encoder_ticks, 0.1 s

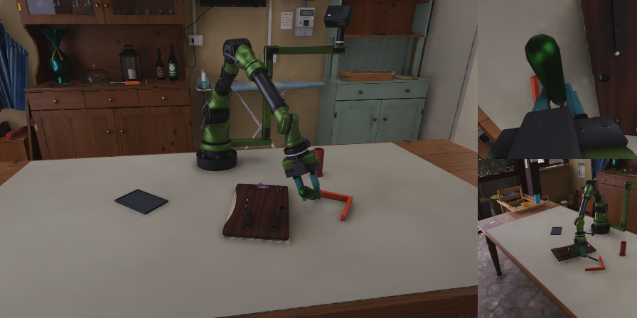R joints -17 34 7 98 7 37 23, 455 239 70, 19 32 -93, -36 -86 -37, 32. Camera 1257 -93 507, -92 14 -36, 15 99 0
1858,2437,2133,3159,2130,2470,2315,32

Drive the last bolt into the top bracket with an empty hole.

1857,2434,2131,3157,2127,2474,2315,0
